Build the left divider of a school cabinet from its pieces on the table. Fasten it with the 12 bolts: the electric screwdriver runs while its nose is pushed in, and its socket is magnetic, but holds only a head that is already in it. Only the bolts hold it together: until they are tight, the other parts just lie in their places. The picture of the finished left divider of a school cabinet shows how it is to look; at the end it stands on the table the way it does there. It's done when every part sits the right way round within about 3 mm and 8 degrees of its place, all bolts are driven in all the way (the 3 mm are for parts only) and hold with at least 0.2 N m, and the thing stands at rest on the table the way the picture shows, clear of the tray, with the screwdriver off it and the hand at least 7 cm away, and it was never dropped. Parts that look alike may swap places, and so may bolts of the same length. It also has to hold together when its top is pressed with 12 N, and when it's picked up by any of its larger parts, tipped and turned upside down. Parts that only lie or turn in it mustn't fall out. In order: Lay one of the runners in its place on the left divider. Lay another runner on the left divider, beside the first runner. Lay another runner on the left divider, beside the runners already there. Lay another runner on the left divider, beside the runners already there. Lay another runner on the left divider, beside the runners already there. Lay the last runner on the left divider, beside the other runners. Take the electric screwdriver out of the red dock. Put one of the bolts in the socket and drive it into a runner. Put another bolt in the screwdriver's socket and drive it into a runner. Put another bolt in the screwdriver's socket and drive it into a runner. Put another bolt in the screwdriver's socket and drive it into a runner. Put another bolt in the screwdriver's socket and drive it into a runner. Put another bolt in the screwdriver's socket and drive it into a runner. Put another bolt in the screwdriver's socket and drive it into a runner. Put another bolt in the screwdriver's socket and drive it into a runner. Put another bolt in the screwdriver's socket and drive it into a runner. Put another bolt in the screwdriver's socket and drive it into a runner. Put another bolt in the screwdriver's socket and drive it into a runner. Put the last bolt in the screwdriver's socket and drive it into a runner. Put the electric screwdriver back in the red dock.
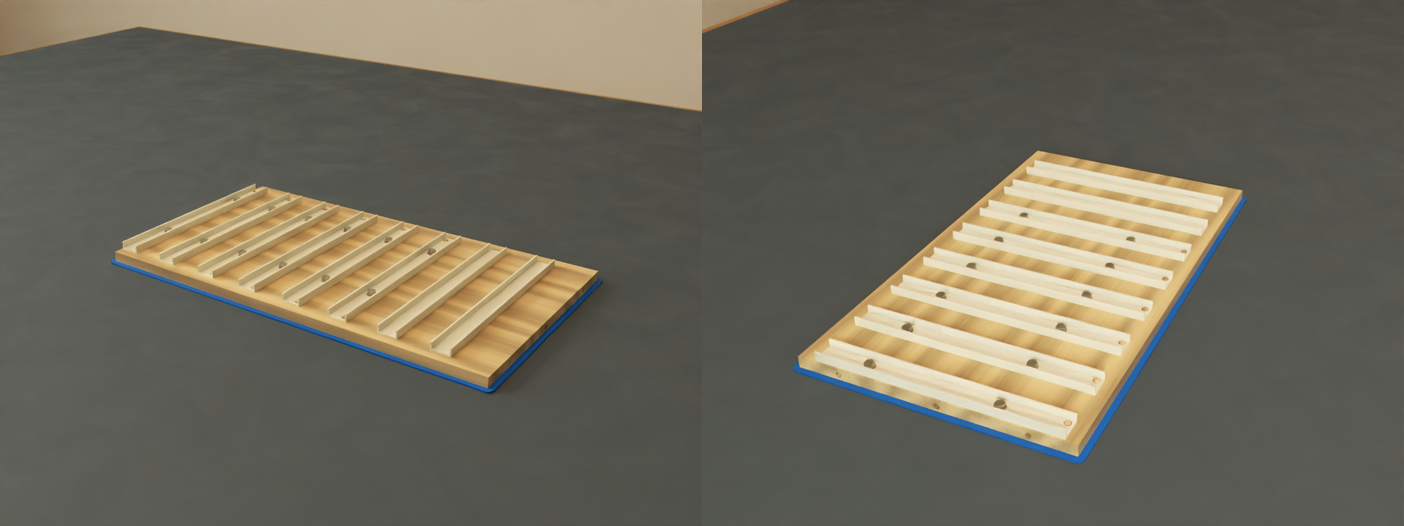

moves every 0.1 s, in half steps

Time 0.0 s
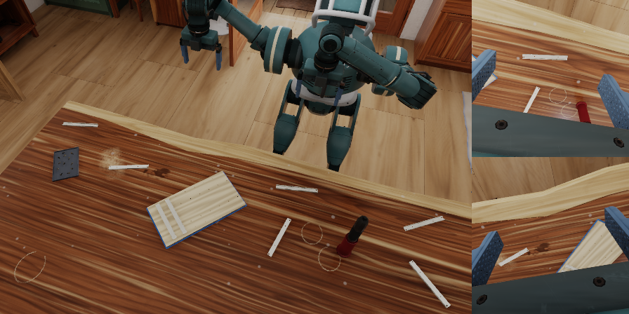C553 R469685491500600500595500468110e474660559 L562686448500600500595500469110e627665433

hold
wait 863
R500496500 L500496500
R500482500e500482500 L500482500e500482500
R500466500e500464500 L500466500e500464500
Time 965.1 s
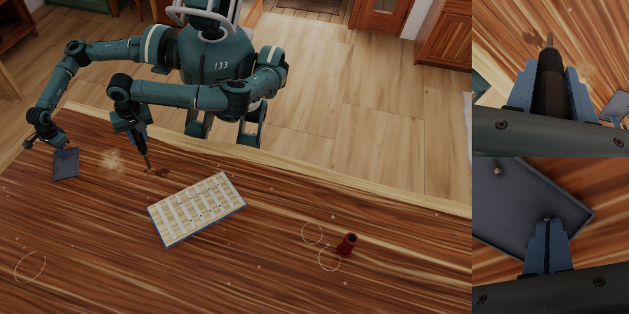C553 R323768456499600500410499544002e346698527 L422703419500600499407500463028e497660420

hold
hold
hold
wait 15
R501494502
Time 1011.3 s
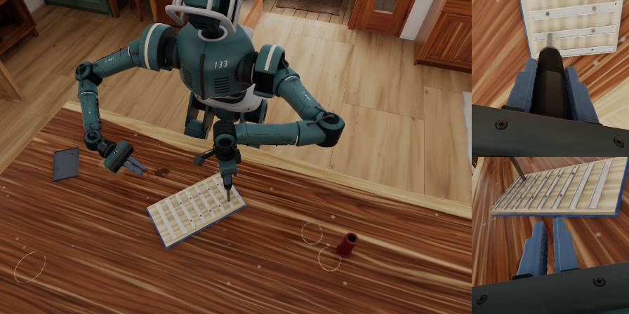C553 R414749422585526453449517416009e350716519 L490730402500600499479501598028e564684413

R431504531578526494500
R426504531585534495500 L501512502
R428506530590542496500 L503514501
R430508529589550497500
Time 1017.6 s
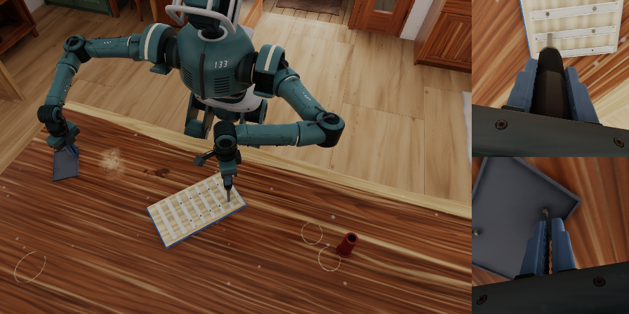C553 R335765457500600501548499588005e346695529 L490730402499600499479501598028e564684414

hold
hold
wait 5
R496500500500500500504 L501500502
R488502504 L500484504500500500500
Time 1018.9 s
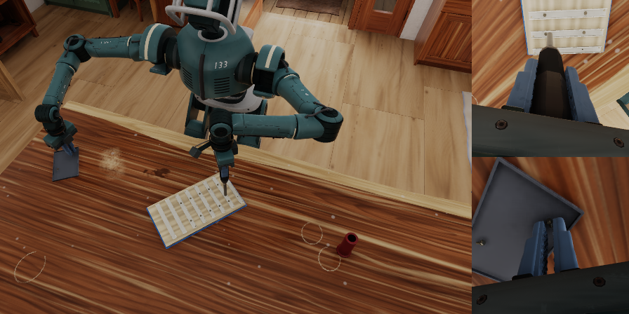C553 R332765458500600501548499588008e346694530 L487721403499600499473501596028e560677412

R498516501 L410468526502434499500
R497508499 L403468530500422500500
R500504500 L403472530498414501500
L404476527498412501500
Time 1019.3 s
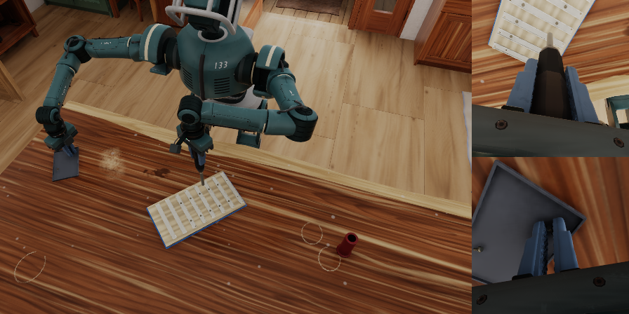C553 R332768458500600501548499588008e346695530 L468714409500600499429500570028e539671409

R500502500500500500492 L405476524500412500500
L404474522501412502500
L405472524501414502500
L405472526500418500500
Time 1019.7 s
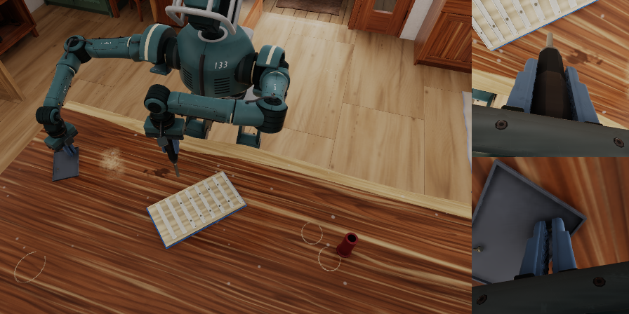C553 R332768458500600501548499588006e346695530 L446708414500600500401500511028e518664411

R499500498 L408472527498430501500
R495498496 L412472525498450501500
R495498494 L430482520500470500500
R494502492 L456498516
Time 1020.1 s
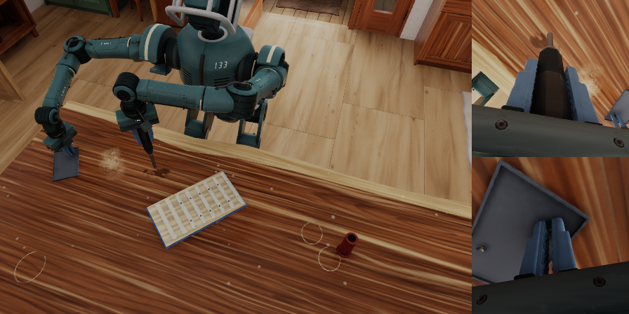C553 R331768458500600501548499588006e346696529 L425702420501600500407501464028e499660419

R495504494 L480508508
hold
R500502500500500500514
R500502500500500500504 L500498500500500500500
hold
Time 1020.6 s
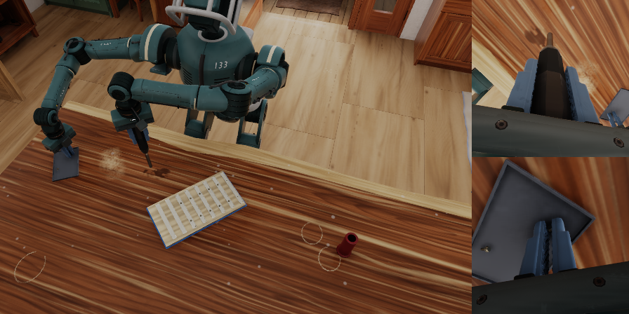C553 R330768457500600501548499588006e346696528 L423704421500600500407500463028e497660420

hold
hold
R504502498
R507502496
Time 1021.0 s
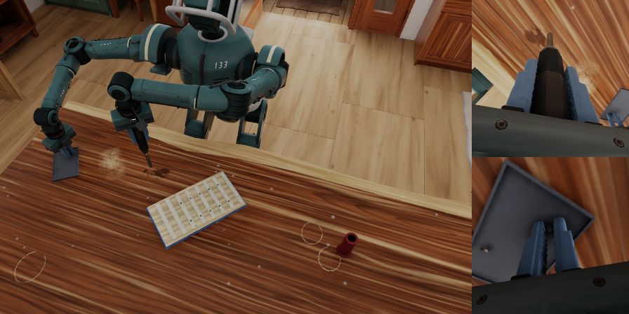C553 R330768457500600501548499588010e345696528 L423704421500600500407500463028e497660420

R511502495
R512502494
R508502494
R507502496500500500500
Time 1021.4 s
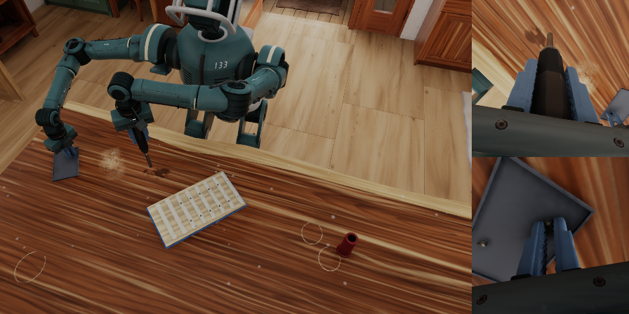C553 R332768456500600501548499588010e345696527 L423704421500600500407500464028e497660420

R504502498
hold
hold
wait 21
R500502500500498500503
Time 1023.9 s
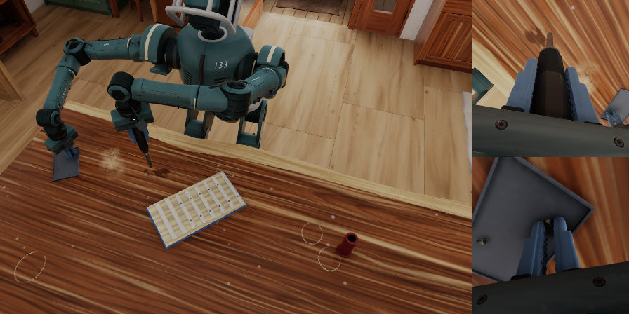C553 R332768455500600501548500588010e345696527 L423704421500600500407500463028e497660420

R503504501500482500503
R505506504500464500496
R503506505500468500500
R502506504500486500495
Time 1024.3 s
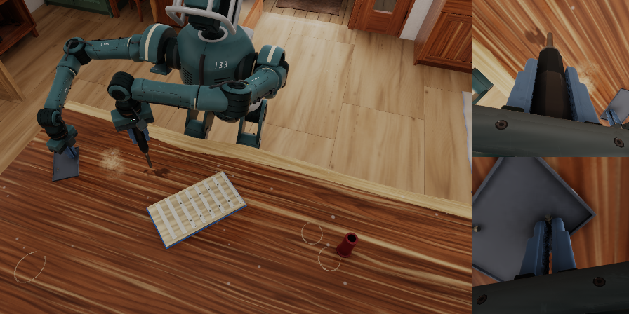C553 R333768456499600500530500595003e346696528 L423704421500600500407500463028e497660420

hold
hold
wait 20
R498504501
R500492500
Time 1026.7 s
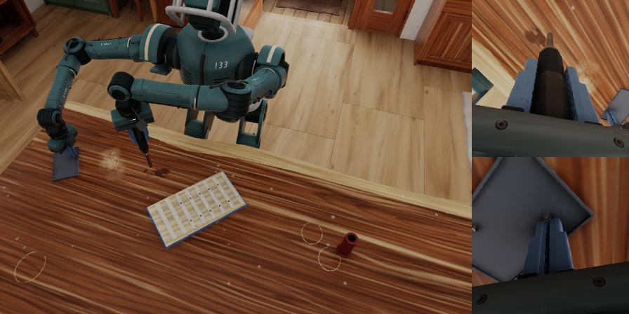C553 R333768456499600500530500595002e346696528 L423704421500600500407500463028e497660420

R501474497500498500500
R518458491498492496500
R541454483496482493500
R557464475492470488500
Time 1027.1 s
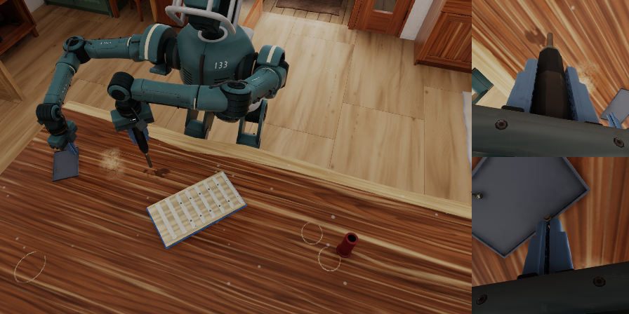C553 R339760453503600498520501598002e345695528 L423704421500600500407500463028e497660420

R564474472487458484500
R570480471480444479500
R573482472475432477500
R574482469466424477500
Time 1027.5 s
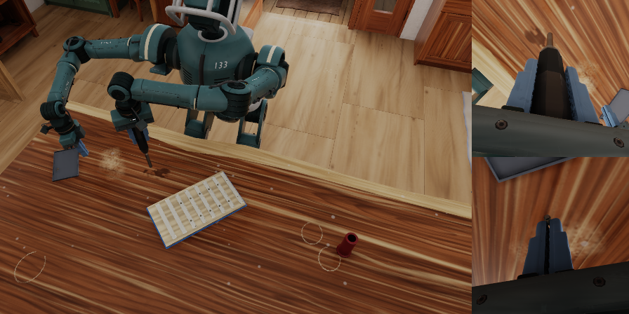C553 R352756447518598490483513598002e345695528 L423704421500600500407500463028e497660420

R577484465460422478500e500496500
R577488465452422482500
R573492467447424484500
R574494469444428486500
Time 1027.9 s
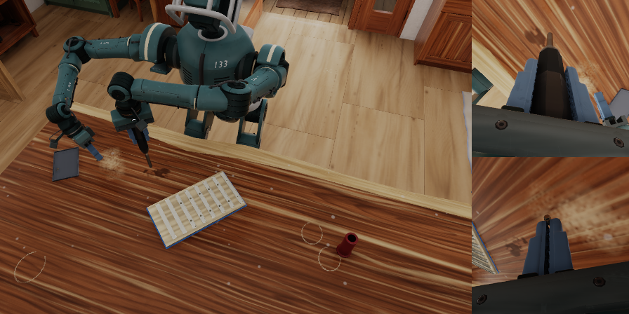C553 R371753439545586475435551556002e346695528 L423704421500600500407500464028e497660420

R574492469440432488500
R574490469435434491500
R570488471429438494500
R570488473424444496500
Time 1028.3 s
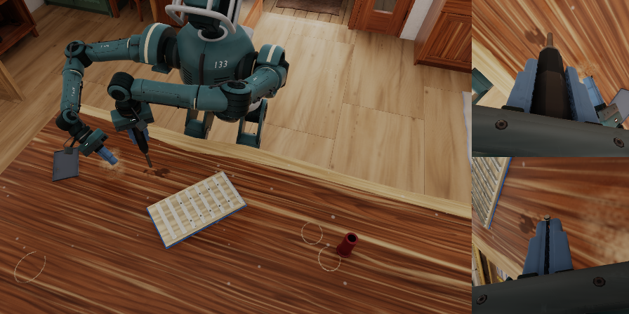C553 R385751433564569465426567498002e346699526 L423704421500600500407500463028e497660420

R573492476422448497500
R574494473420454501500e503530485
R573496472416460503500
R570494471419466503500
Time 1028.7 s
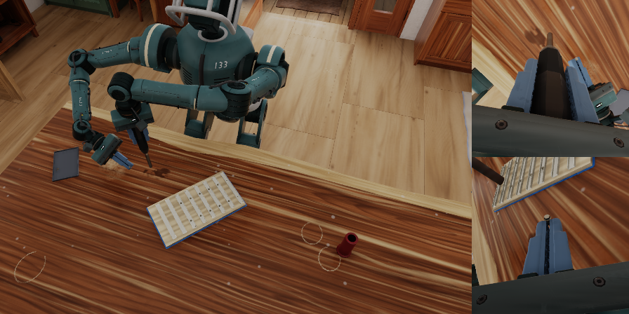C553 R404749427580540456441542432002e347706523 L423704421500600500407500463028e497660420

R569494472425474503500
R569496472436482502500
R565500473448488504500
R553500477463492503500
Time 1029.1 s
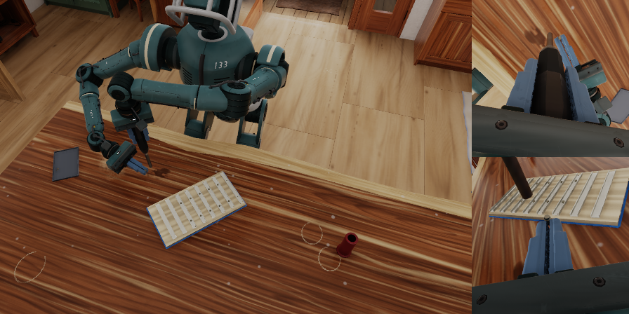C553 R417748421585522453450509414002e351719518 L423704421500600500407500463028e497660420

R541500483479496502500
R522500491489498501500
R508500498
hold
hold
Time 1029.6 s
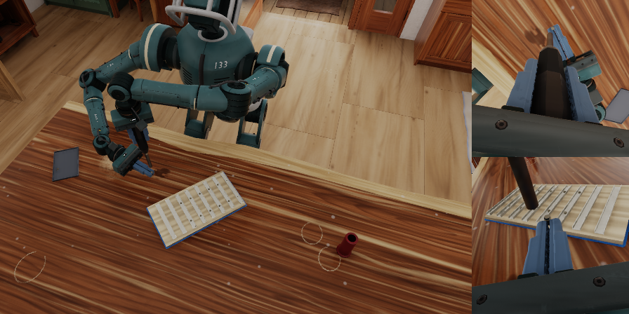C553 R422748419586518452452500413002e353723515 L423704421500600500407500464028e497660420

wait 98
L502500499
L499504494
L499510489
L499512489
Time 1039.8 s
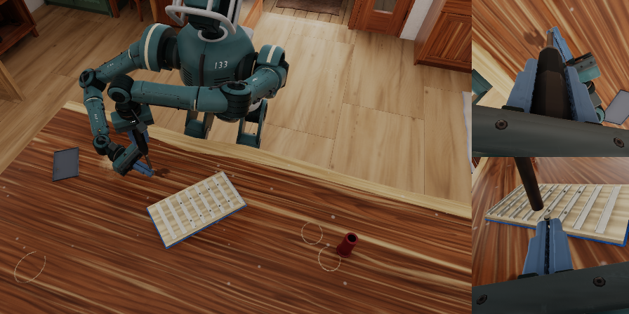C553 R422748419586518452452500413002e353723516 L422705420500600500407500464028e497661420

L500510491
L500508496
L500508500
L500506500
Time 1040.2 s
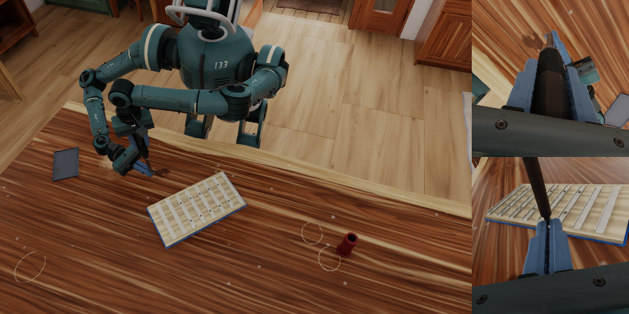C553 R422748419586518452452500413002e353723516 L422708419500600500407500464028e497662419

L500504500
hold
hold
hold
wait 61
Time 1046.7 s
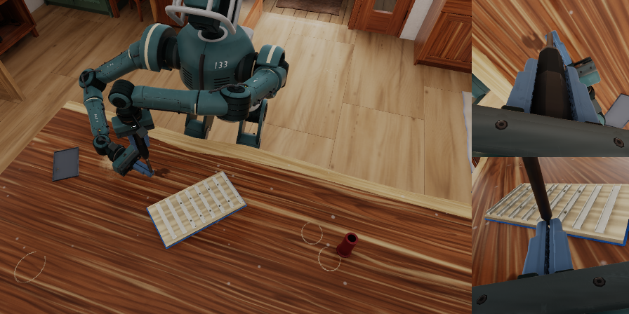C553 R422748419586518452452500413002e353723515 L422708419501600500407500464028e497662419

L498500501500508500500
L497502499500526500500
L497504499501546502500
L497504499499564503500
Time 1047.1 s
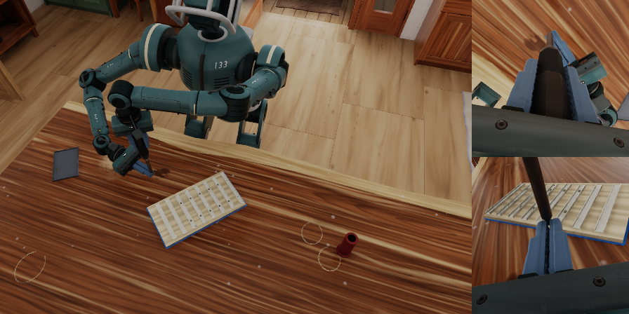C553 R422749419586518452451500413002e353723515 L422708419501600500403501476028e497663419

L498502501499576503500
L498500501498584501500
L497500499500588500500
L496500502501588502500
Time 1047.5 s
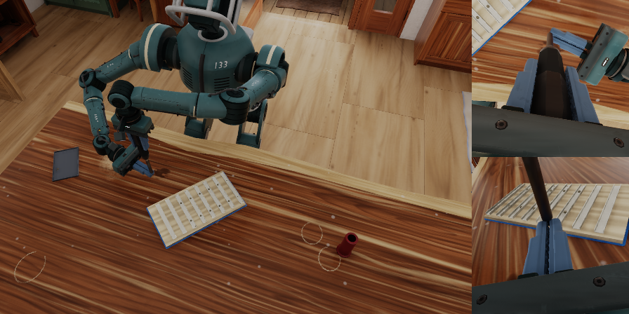C553 R422748419586518452451500413002e353723515 L422709419501600500409501542028e496665418

R500498500 L496500502499586503500
L497500504499588503500
L499500503501584502500
L499502503500580500500
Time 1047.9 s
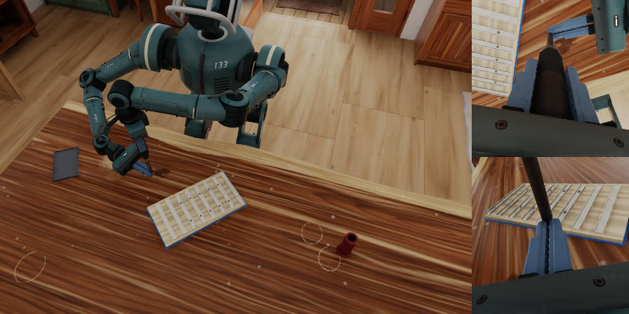C553 R422748419586518452452500413001e353723515 L421709419500600499447501585028e496667418

L499502503500562500500
L499500503501530502500
L499500503501508502500
hold
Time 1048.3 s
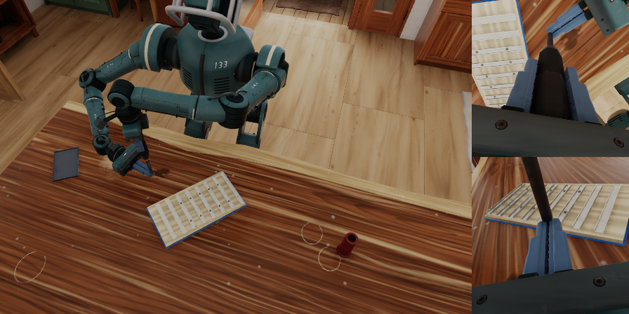C553 R422748419586518452452500412001e353723515 L422709420500600499480501598028e495668418

hold
hold
L500500500
hold
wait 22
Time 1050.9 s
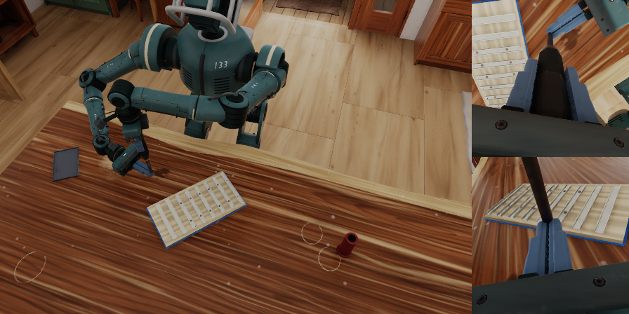C553 R422748419586518452452500412001e353723515 L421709420500600499480501598028e495668418

hold
hold
hold
hold
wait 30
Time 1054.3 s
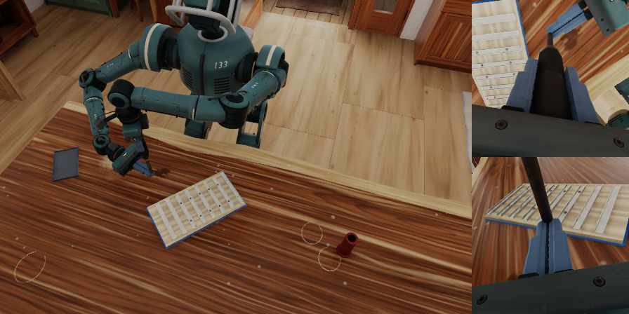C553 R422748419586518452452500412001e353723515 L421709420500600499480501598028e495668418

hold
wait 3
R502500499500500500514
R502500499500500500506
hold
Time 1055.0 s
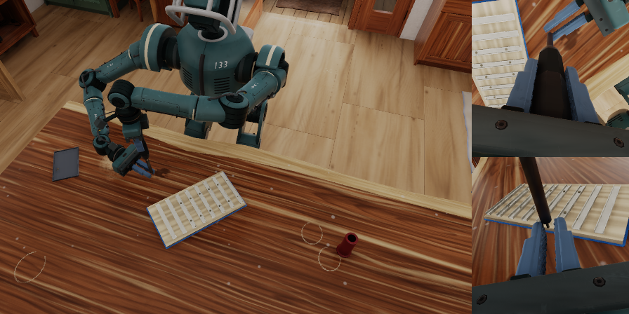C553 R422748419586518452452500413011e353723515 L421709420500600500480500598028e495668418

L504488498
L512478496
L540482500499500498500
L573500506
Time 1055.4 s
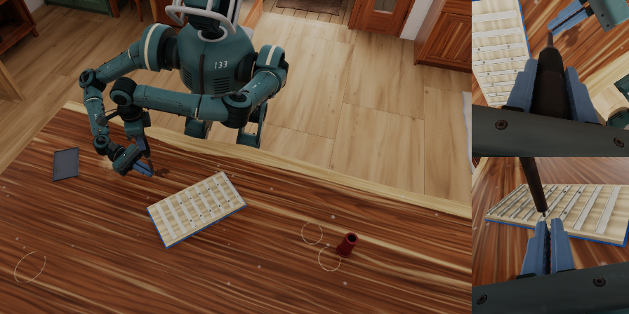C553 R422748419586518452452500412004e353723515 L425706420500600499480501598028e499667416

L595512505
L604518505
L607520506
L607520506
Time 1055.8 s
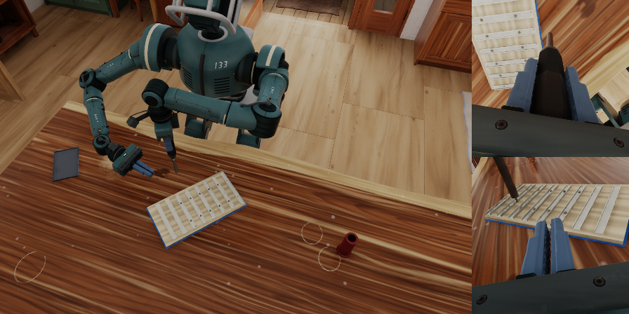C553 R422748419586518452452500412004e353723515 L447710421500600499480501598028e520669409

L605522503502498499500
L599524501
L596524503502500499500e598516503
L596522507
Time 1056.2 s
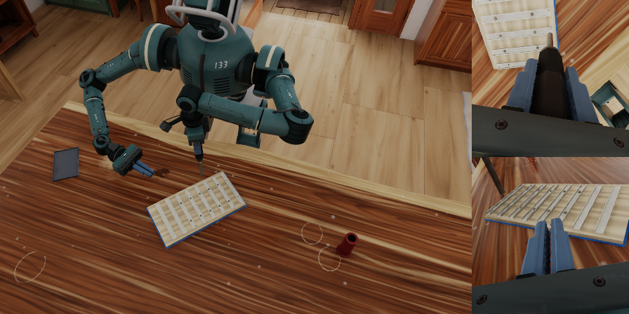C553 R422748419586518452452500412004e353723515 L468715422499600499479500598028e542674408

L593522511
L586526510
L564530507
L538530503
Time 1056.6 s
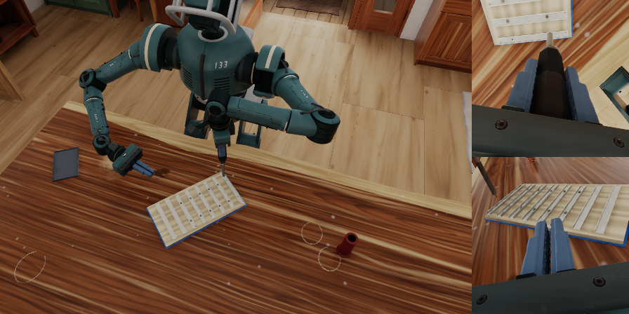C553 R422748419586518452452500412004e353723515 L485721424499600499480500598028e560679412

L514520502
L504508498
hold
L500498500
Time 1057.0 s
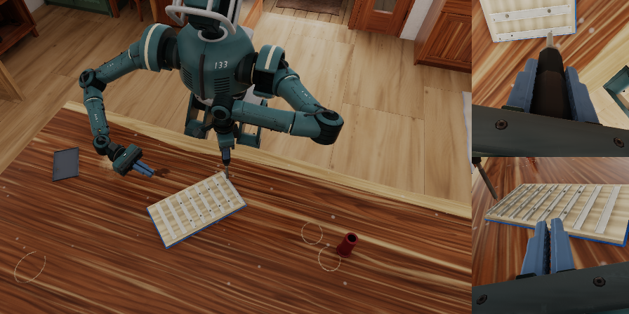C553 R422748419586518452452500412004e353723515 L488725424500600500480500598028e562680413

hold
hold
hold
hold
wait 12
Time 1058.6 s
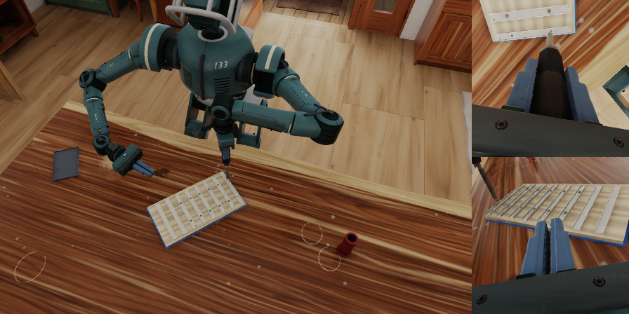C553 R422748419586518452452500412004e353723515 L488724424500600500480500598028e562680413

hold
hold
hold
hold
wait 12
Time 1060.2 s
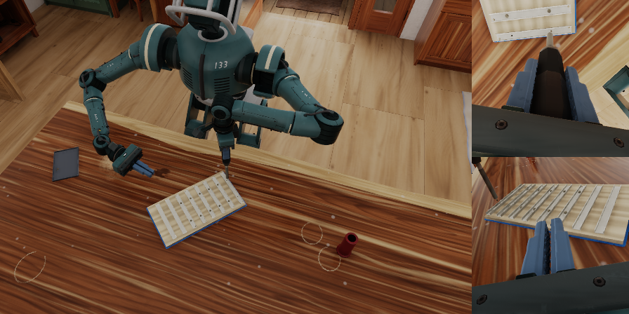C553 R422748419586518452452500412004e353723515 L488724424500600500480500598028e562680413

hold
hold
hold
hold
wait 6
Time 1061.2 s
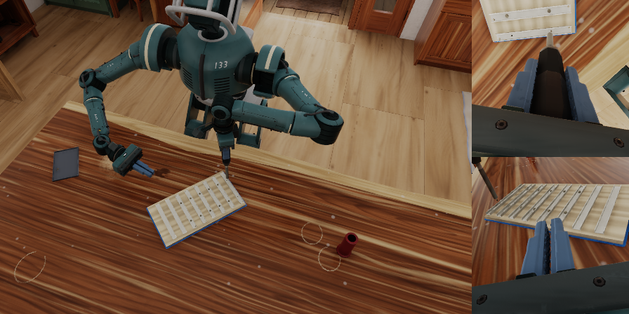C553 R422748419586518452452500412004e353723515 L488724424500600500480500598028e562680413

hold
hold
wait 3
L499502503
L497506504
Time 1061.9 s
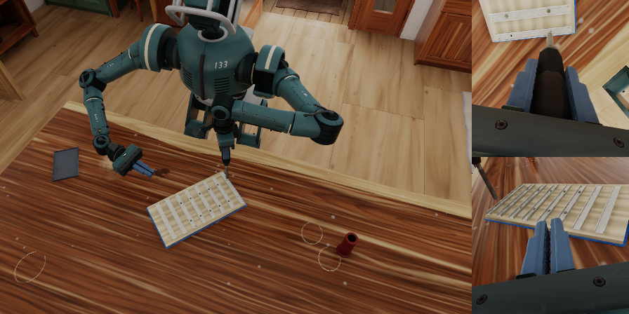C553 R422748419586518452452500412004e353723515 L488725424500600500480500598028e562680413

L499508503
L499506503
L498506501
L498508501
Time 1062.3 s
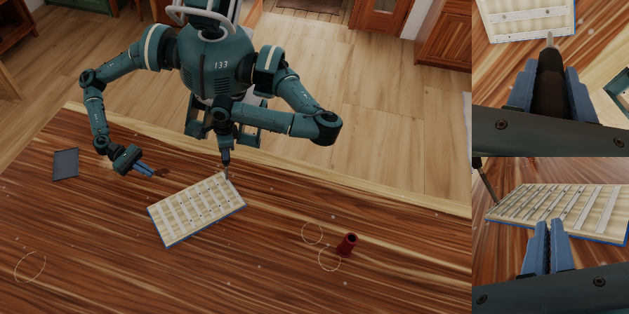C553 R422748419586518452452500412004e353723515 L488727425500600500480500598028e562681413

L498508501
L498506501
hold
hold
hold
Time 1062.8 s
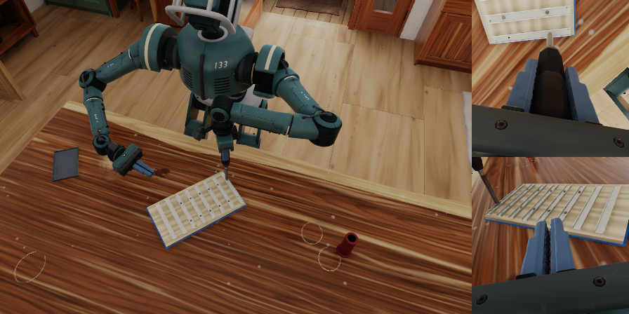C553 R422748419586518452452500412004e353723515 L488728425500600500480500598028e561682412

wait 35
L498502496
hold
L495502496
hold
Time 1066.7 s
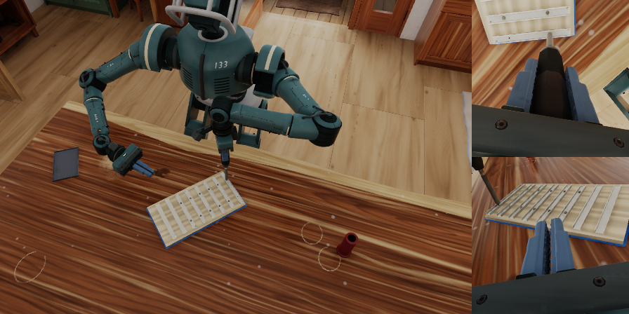C553 R422748419586518452452500412004e353723515 L487728424500600500480500598028e561682412

L498500496
hold
L500498500
L500498504
